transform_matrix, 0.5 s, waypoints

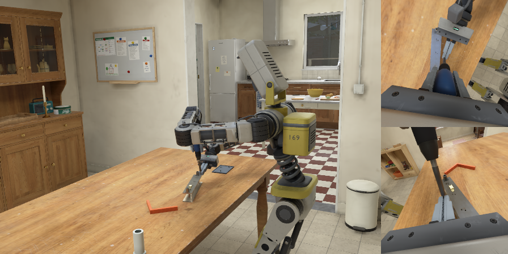R 451 -26 865, -7 91 -42, 100 8 0, 2. L 448 16 1000, 2 -23 -97, -99 -17 2, 36. Base. Camera -454 1612 1481, 50 -85 -19, -87 -50 -4
right matrix: -0.034 0.997 -0.071 0.451 0.414 0.079 0.907 -0.026 0.910 0.001 -0.415 0.865; gripper: 0.002
left matrix: 0.170 -0.985 0.025 0.448 -0.957 -0.171 -0.233 0.016 0.234 0.016 -0.972 1.000; gripper: 0.036
base: 0.000 0.000 0.000

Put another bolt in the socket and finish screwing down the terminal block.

right matrix: -0.032 0.998 -0.062 0.451 0.414 0.070 0.908 -0.024 0.910 0.004 -0.415 0.869; gripper: 0.000
left matrix: 0.173 -0.985 0.021 0.447 -0.958 -0.173 -0.227 0.015 0.228 0.019 -0.974 0.997; gripper: 0.027
